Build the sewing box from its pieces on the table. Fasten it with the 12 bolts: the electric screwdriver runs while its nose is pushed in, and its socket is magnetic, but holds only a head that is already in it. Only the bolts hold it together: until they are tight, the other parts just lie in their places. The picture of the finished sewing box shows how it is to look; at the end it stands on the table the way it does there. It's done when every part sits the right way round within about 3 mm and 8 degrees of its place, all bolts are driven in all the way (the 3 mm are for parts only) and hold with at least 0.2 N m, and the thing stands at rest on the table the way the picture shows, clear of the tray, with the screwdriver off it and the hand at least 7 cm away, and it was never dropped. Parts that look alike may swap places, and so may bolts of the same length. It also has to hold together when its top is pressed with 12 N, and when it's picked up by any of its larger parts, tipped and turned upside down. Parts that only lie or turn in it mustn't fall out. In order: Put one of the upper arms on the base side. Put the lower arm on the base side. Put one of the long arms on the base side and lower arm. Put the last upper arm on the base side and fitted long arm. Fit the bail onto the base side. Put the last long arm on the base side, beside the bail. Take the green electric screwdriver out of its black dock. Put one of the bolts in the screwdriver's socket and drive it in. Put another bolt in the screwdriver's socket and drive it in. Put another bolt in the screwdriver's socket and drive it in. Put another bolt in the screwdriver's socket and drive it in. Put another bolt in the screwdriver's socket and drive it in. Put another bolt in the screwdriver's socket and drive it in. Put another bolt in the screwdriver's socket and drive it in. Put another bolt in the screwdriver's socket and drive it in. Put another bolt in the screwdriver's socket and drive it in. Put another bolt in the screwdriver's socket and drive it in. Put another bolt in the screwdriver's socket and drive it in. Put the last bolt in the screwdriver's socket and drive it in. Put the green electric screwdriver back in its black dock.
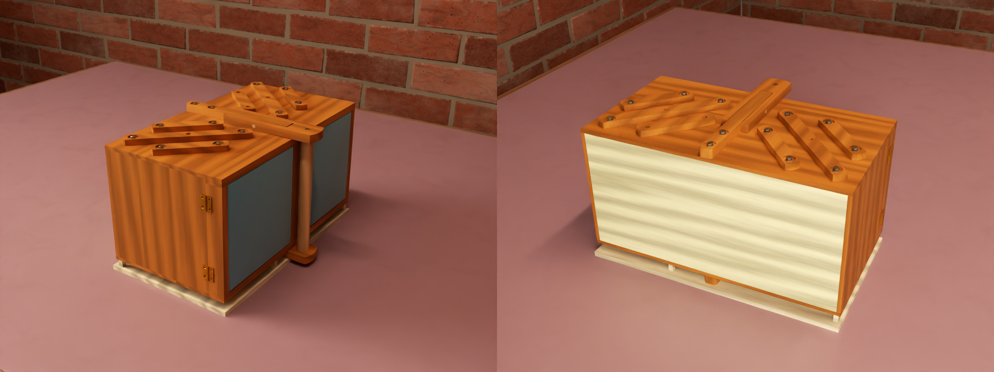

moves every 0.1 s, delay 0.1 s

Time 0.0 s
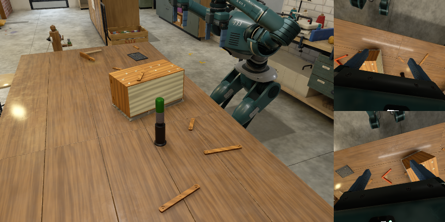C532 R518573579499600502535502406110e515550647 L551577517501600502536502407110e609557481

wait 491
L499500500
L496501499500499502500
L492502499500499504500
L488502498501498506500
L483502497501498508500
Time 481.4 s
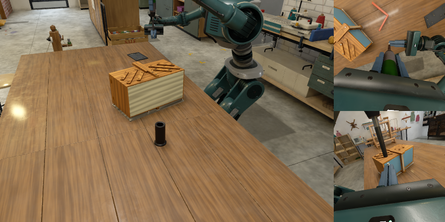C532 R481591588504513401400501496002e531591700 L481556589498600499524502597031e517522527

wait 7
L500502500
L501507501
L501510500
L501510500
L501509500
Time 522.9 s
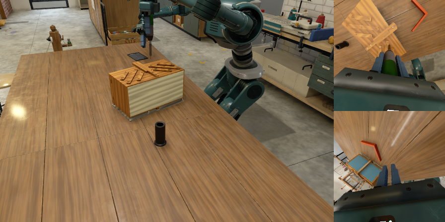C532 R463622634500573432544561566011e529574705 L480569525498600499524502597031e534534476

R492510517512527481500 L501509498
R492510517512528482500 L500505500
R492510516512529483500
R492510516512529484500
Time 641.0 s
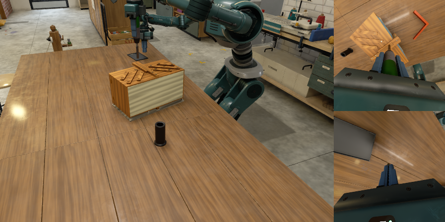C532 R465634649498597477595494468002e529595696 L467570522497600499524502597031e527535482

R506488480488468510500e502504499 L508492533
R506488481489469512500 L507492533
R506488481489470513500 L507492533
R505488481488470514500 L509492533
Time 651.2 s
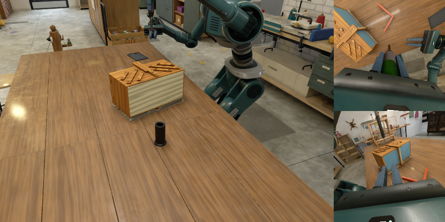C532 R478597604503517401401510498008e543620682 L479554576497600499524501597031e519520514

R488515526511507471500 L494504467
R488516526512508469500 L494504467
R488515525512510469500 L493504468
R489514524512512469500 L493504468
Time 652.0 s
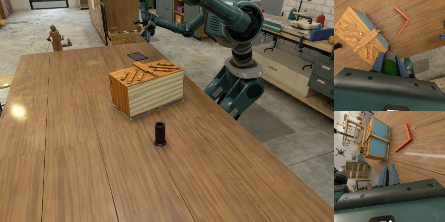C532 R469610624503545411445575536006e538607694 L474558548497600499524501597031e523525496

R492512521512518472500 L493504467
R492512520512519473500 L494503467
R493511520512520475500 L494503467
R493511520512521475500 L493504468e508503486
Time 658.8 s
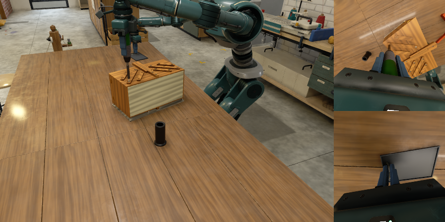C532 R444650691498600501559502419006e518589689 L461577479498600499524502597031e534540473

hold
L500504499
L501504499
L502501500
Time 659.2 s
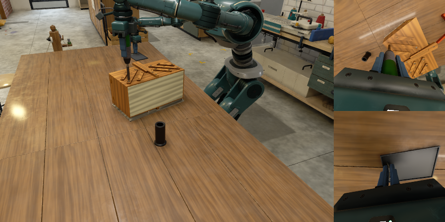C532 R444650691498600501559502419006e518589689 L461579479498600499524501597031e534541472

L501501502
L500503501
L499504501
L499505500
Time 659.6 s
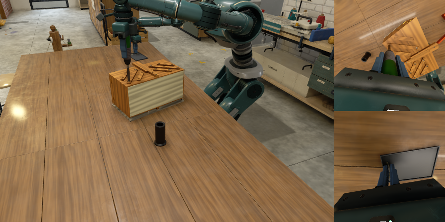C532 R444650691498600501559502419006e518589689 L461579479497600499524502597031e534541472

hold
L499504499
L500504498
L500505498
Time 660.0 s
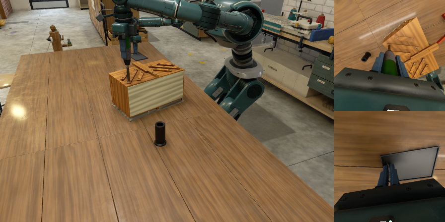C532 R444650691498600501559502419006e518589689 L460580479497600499524502597031e534542472

L501505498
L501505499
hold
hold
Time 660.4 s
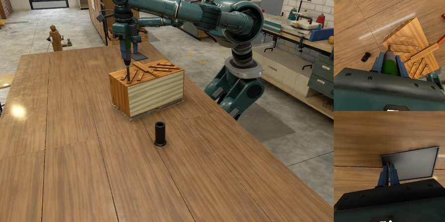C532 R444650691498600501559502419006e518589689 L461580479497600499524502597031e534542472

L500505500
hold
hold
hold
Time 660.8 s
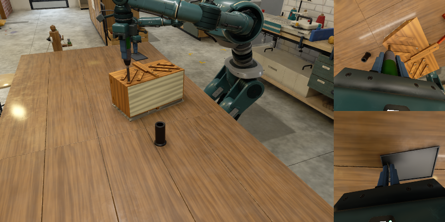C532 R444650691498600501559502419006e518589689 L460580479497600499524502597031e534542472

hold
Le496519498
hold
hold
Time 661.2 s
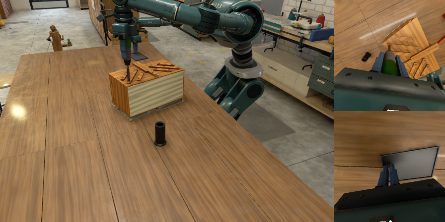C532 R444650691498600501559502419006e518589689 L460580479497600498524503597031e533545472

hold
L500505499
L500506499
L500507499
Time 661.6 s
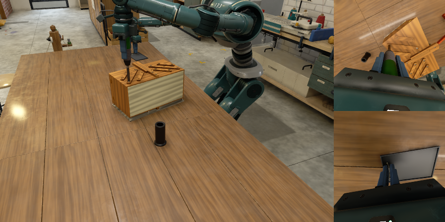C532 R444650691498600501559502419006e518589689 L460580479497600499524502597031e533546471

hold
L500507499
hold
L500507499
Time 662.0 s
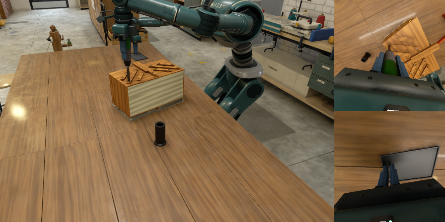C532 R444650691498600501559502419006e518589689 L460581479497600499524502597031e533547471

hold
hold
hold
hold
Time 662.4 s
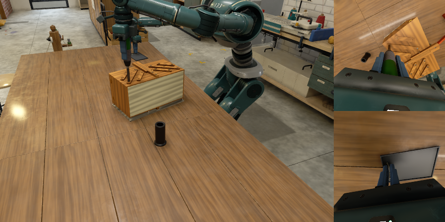C532 R444650691498600501559502419006e518589689 L460581479497600499524502597031e533547471

Le500507499
L500507499
L500508499
hold
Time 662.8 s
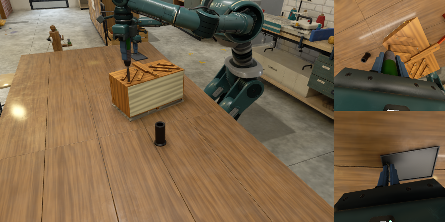C532 R444650691498600501559502419006e518589689 L461581479497600499524502597031e533548471

hold
hold
hold
L500508499
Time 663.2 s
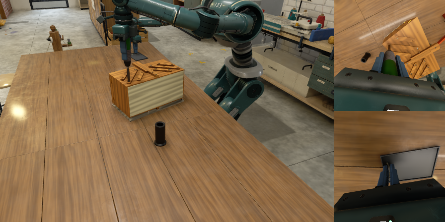C532 R444650691498600501559502419006e518589689 L461581479497600499524502597031e533548471

hold
hold
hold
hold
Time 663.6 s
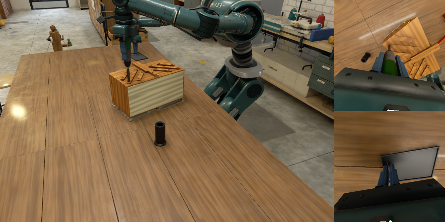C532 R444650691498600501559502419006e518589689 L461581479497600499524502597031e533548471

hold
L500508499
hold
hold
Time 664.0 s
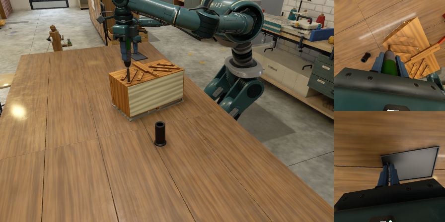C532 R444650691498600501559502419006e518589689 L461582479497600499524502597031e533548471

hold
L500508499
hold
hold
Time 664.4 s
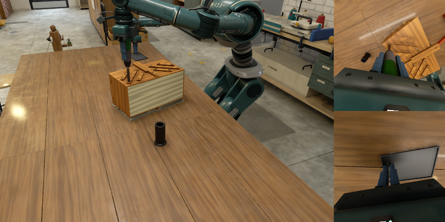C532 R444650691498600501559502419006e518589689 L461582479497600499524502597031e533548471

hold
L500508499
hold
hold
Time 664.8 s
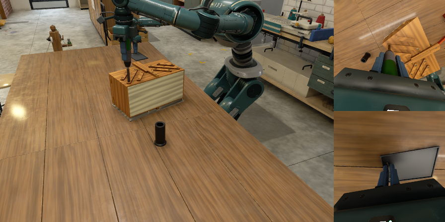C532 R444650691498600501559502419006e518589689 L461582479497600499524502597031e533548471

hold
L500508499
hold
hold
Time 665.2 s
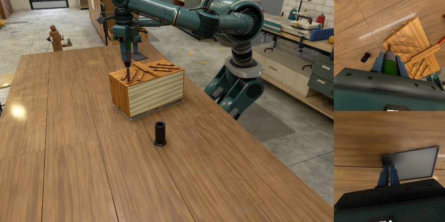C532 R444650691498600501559502419006e518589689 L461582479497600499523502597031e533548471

hold
hold
hold
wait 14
R500502499500497500500
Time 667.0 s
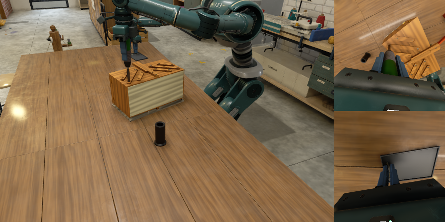C532 R444650691498600501559502419006e518589689 L461582479497600499524502597031e533548471

R500504499500495500500
R500505500500495500500
R499504500
R499504500
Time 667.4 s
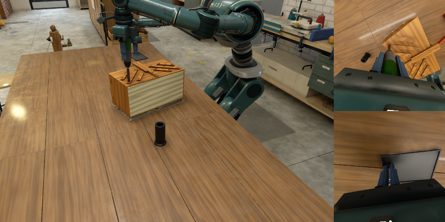C532 R444651691498600501564502423006e518589688 L461582479497600499524502597031e533548471

R500500499
R500498500
hold
hold
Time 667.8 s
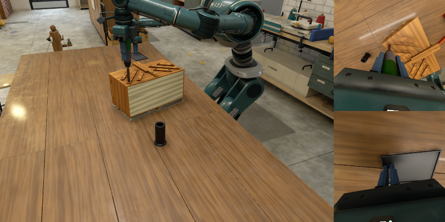C532 R444651691498600501564502423006e518589689 L461582479497600499524502597031e533548471

R499500499
hold
R499500499500500500494
hold
hold
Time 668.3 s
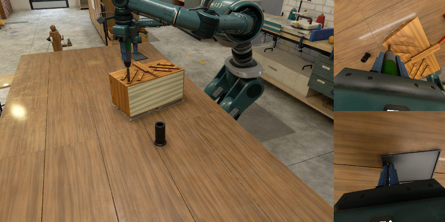C532 R444651691498600501564502423000e518589688 L461582479497600499524502597031e533548471

hold
hold
hold
hold
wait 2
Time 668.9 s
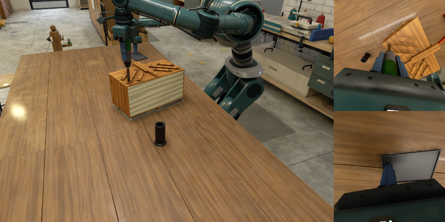C532 R444651691498600501564502423000e518589688 L461582479497600499524502597031e533548471

hold
hold
R500500500500500500514
R500500500500500500509
hold
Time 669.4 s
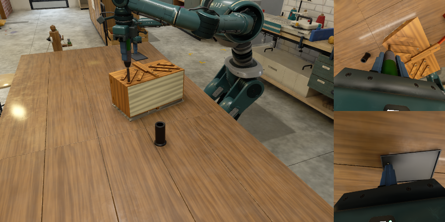C532 R444651691498600501564502423000e518589688 L461582479497600499524502597031e533548471

hold
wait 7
R499499500
R499497500
R500497500
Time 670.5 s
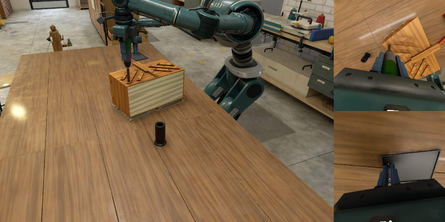C532 R444651691498600501564502423008e518589689 L461582479497600499524502597031e533548471

R500498500
hold
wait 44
R500501499
R500502498501499499500
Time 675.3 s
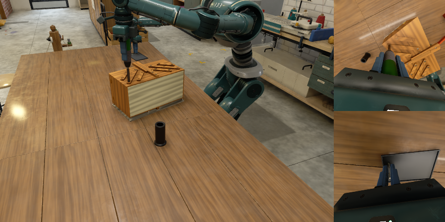C532 R444650691498600501564502423008e518589689 L461582479497600499524502597031e533548471

R500503498
R500504498
R500505499
R500505499
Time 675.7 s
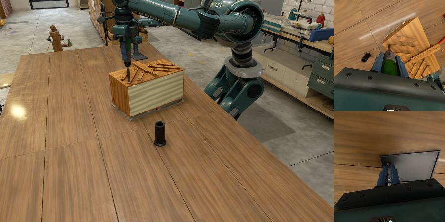C532 R445651691498600502565502424008e518589688 L461582479497600499524502597031e533548471

R500504499
R499504499
R499504499500500500492
R500500500
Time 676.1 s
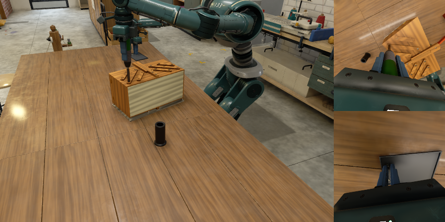C532 R445652691498600502565502424008e518590688 L461582479496600499524502597031e533548471

R500500500
hold
hold
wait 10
R499498499 L500507499
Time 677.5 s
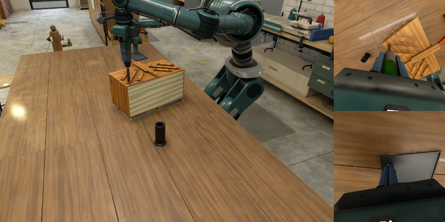C532 R445652691498600502565502424002e518590688 L461582479497600499524502597031e533548471

R500493499 L500504499
R501485496 L500501499
R504478490 L500496500
R506478485499496500500 L500492500
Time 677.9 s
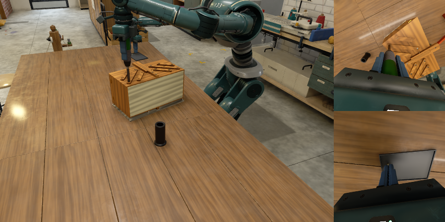C532 R445646688498600502565502424002e519588690 L460581479497600499524502597031e532548471

R507485482497491500500 L501487500
R509488477493483500500 L502480503
R512486470490475501500 L502480510
R513485466489469503500 L503483520e500486504
